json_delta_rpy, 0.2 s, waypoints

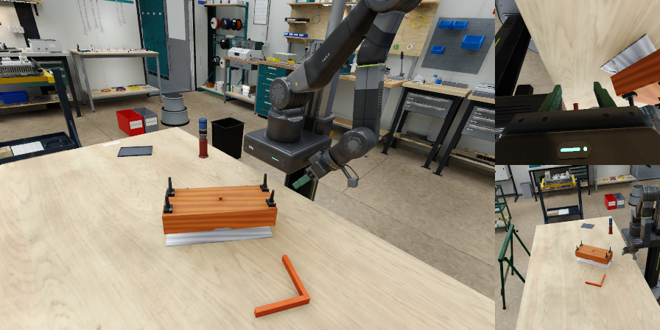R 210 211 121, 9 -58 -81, 99 11 3, 62. Base. Camera 857 570 552, -64 -61 -48, -71 70 7

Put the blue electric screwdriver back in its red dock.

{"arm": {"position": {"x": -0.5, "y": 23.4, "z": -18.6}, "rotation": {"roll": -1.8, "pitch": 1.4, "yaw": 1.5}}, "base": {"forward": 0.0, "left": -0.1, "turn_left": 0.0}}
